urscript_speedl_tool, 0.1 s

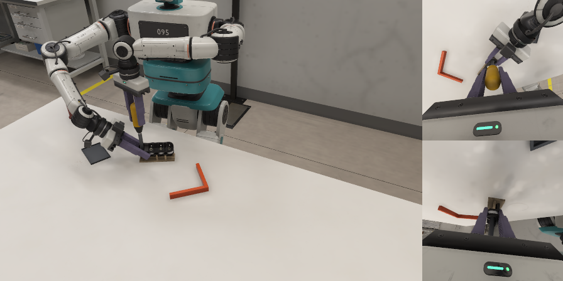R -254 766 982, 77 64 4, -5 0 100, 28. L -268 618 981, -1 100 0, -76 0 65, 36. Base. Camera 799, -1 59 81, 100 2 0

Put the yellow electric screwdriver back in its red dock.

speedl(in_tool([0.015, 0.000, 0.013, 0.00, 0.00, 0.00]), a=5) # right
rq_move(223) # right
speedl(in_tool([0.000, 0.000, -0.060, 0.00, 0.00, 0.00]), a=5) # left
rq_move(255) # left
set_base([0.000, 0.000, 0.00])
